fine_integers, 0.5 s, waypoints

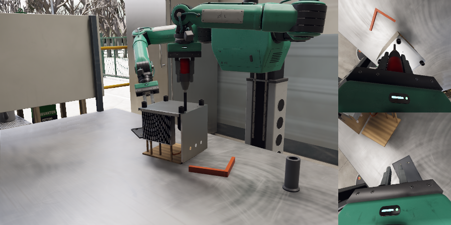R 493 -235 129, 26 53 -81, 80 -58 -12, 20. L 608 117 301, 0 0 -100, 69 -72 0, 34. Camera 1343 864 438, -64 -73 -24, -75 67 -3
49276,-23497,12879,-24059,-11665,-6871,1966,60812,11733,30149,-29135,-11738,-53,3422

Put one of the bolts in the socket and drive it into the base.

48690,-25655,8879,-27419,-10967,-3312,2028,60810,11734,29549,-29126,-11723,-30,2398
